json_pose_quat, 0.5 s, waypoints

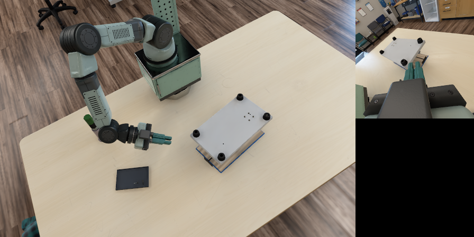R 401 -218 213, 48 78 -40, 76 -60 -26, 6. Camera 894 -322 1084, -53 18 -83, 49 86 -13
{"arm": {"position": [0.401, -0.218, 0.213], "rotation": [0.333, -0.781, -0.298, -0.436], "gripper": 0.006}}

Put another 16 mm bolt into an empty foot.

{"arm": {"position": [0.397, -0.135, 0.227], "rotation": [0.407, -0.624, -0.366, -0.557], "gripper": 0.000}}
